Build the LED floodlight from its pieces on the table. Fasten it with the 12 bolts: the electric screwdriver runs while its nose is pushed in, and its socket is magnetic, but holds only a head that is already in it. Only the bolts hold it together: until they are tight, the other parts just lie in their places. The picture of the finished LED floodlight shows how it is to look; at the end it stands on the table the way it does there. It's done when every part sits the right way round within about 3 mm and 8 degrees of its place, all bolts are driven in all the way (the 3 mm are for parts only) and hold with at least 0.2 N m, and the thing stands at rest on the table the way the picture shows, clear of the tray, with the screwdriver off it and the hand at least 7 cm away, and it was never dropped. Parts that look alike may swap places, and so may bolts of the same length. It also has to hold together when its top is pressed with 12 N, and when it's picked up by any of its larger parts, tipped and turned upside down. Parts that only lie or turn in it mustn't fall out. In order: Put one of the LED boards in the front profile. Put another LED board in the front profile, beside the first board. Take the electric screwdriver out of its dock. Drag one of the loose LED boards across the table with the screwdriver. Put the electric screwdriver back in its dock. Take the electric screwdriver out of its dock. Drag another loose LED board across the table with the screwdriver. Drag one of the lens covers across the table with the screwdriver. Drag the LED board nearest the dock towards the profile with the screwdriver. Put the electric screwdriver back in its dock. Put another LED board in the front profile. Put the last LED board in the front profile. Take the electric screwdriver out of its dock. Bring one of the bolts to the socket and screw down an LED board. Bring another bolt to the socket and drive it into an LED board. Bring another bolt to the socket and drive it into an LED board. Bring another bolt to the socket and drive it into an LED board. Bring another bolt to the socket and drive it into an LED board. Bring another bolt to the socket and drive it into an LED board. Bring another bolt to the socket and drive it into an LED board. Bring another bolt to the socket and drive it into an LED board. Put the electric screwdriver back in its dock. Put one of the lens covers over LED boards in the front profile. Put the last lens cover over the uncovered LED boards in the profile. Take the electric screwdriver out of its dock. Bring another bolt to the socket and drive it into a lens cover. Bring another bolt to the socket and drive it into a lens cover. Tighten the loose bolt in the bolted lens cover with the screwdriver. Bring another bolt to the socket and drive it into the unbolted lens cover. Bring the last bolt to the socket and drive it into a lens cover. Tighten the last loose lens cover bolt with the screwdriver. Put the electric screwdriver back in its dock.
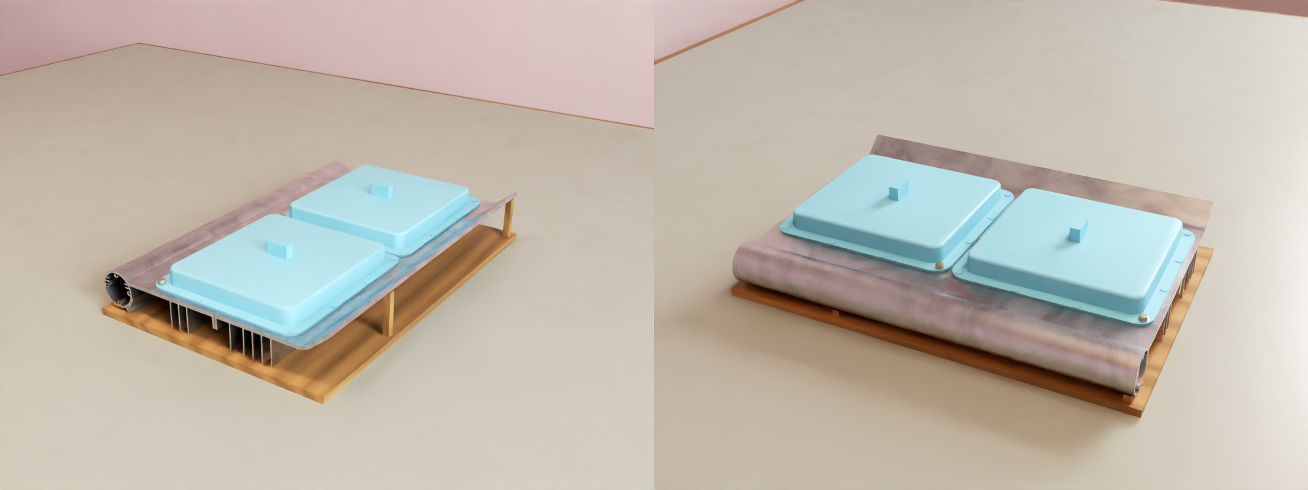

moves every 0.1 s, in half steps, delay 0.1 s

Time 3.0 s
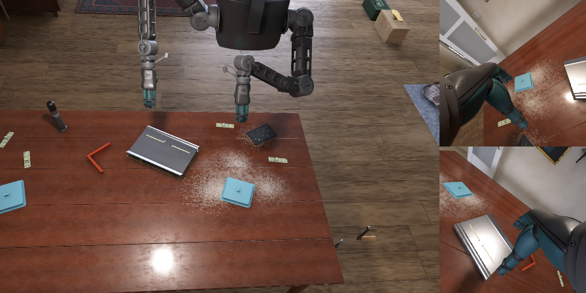C553 R447776520500600500506500400096t515488623i521606624m504606625r487607622e445660602 L546775504500600500494500600096t515512623i521394624m504394625r487393622e624768544

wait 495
Ri499500500m500490500r500497501
Ri497500500m500466493r500476499
Ri495500500m501446471r501442481
Ri495500500m502453457r502442455
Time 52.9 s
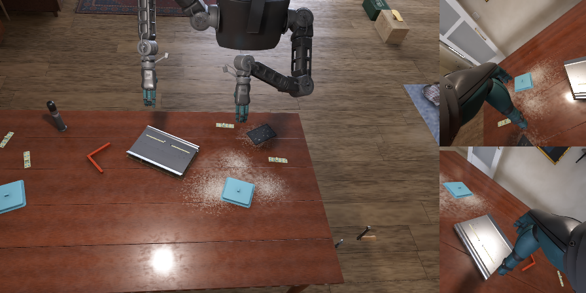C553 R447776520500600500506500400084t515488623i518605624m505568615r487574619e445660602 L546775504500600500494500600096t515512623i521394624m504394625r487393622e624768544

Rm501476463r503465451
Rm501493482
Rm501498493
Rm500500495r500500495
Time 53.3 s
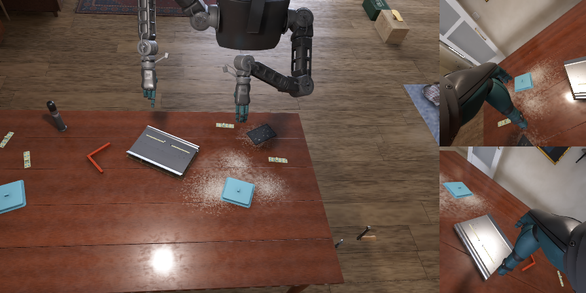C553 R447776520500600500506500400072t515488623i515605624m506544579r490539571e445660602 L546775504500600500494500600096t515512623i521394624m504394625r487393622e624768544

Rm500500496r500501496
hold
Rt500507502i500488502
Rt500512501i500483498
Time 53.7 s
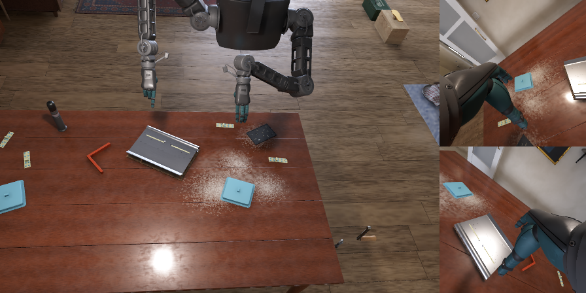C553 R447776520500600500506500400069t515489623i515602625m506543574r490540566e445660602 L546775504500600500494500600096t515512623i521394624m504394625r487393622e624768544

Ri500485496
Rt500510498i501487485
Rt500509493i501488485
Rt500512486i501490489
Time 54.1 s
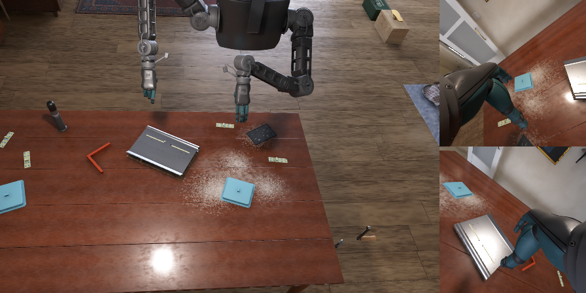C553 R447776520500600500506500400044t515503623i516581614m506543574r490540566e445660602 L546775504500600500494500600096t515512623i521394624m504394625r487393622e624768544

Rt500511485i501490497
Rt501512489i502488500
Rt501511495i501493500
Rt501510498i500494499
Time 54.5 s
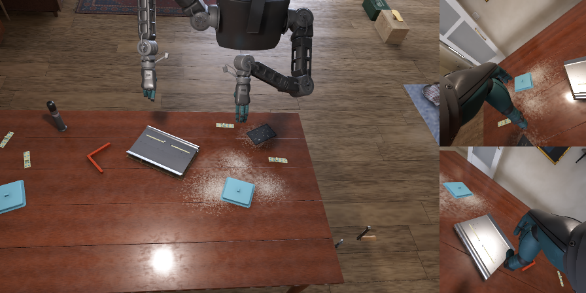C553 R447776520500600500506500400022t516519607i518567608m506543574r490540566e445660602 L546775504500600500494500600096t515512623i521394624m504394625r487393622e624768544

Rt501509500i500497500
Rt501507500
Rt500499499i500498499
Rt501505497i502490496m500500498r500500498
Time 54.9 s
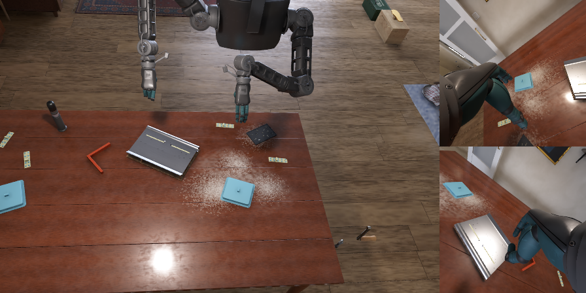C553 R447776520500600500506500400010t517529606i518563608m506543574r490540566e445660602 L546775504500600500494500600096t515512623i521394624m504394625r487393622e624768544

Rt501512494i503484492m500500497r500500497
Rt502516493i503485491m500500497r500500497
Rt499497503i498509504m500500502r500500502
Rm500500502
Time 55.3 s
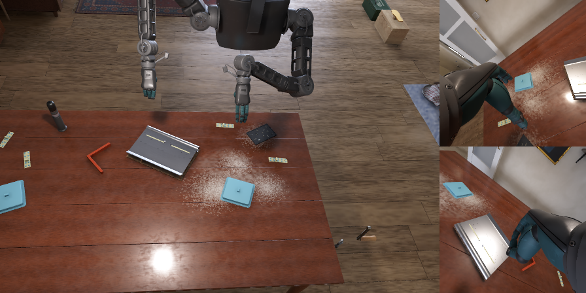C553 R447776520500600500506500400000t518538602i520551602m506543571r490540563e445660602 L546775504500600500494500600096t515512623i521394624m504394625r487393622e624768544

Rt499493504m500500502r500500502
Rt500497501m500500501
Ri500501500
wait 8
R498502501499498503500
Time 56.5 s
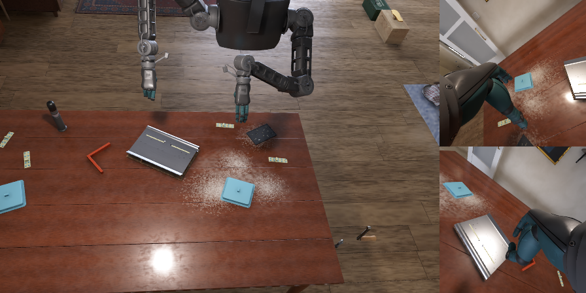C553 R447776520500600500506500400007t517531606i518563608m506543574r490540566e445660602 L546775504500600500494500600096t515512623i521394624m504394625r487393622e624768544

R494508501
R490512503498496505500
R487516505498494508500e468530522
R489524506499490510500e459540525
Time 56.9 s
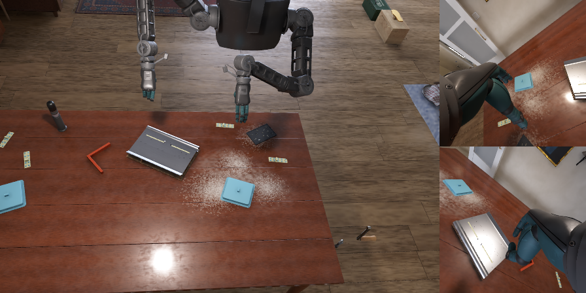C553 R445778520496600499509499400007t517531606i518563608m506543574r490540566e440664605 L546775504500600500494500600096t515512623i521394624m504394625r487393622e624768544

R492530507501488511500e454550525
R499536507504484512500e452560524
R507542510505480513500e451570522
R518548508507474512500e450578516
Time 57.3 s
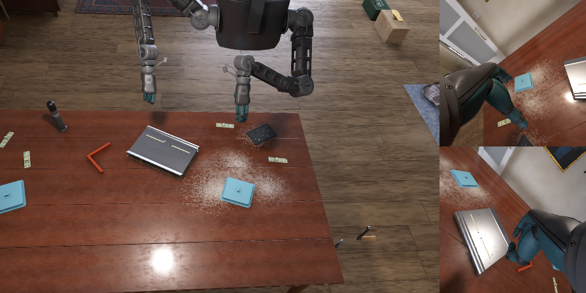C553 R444786522488599500521502402007t517531606i518563608m506543574r490540566e430677610 L546775504500600501494500600096t515512623i521394624m504394625r487393622e624768544

R531550506508468511500e452586508
R543552504511462512500e456590499
R556550504511454512500e462592489
R567544502512448509500e467592481
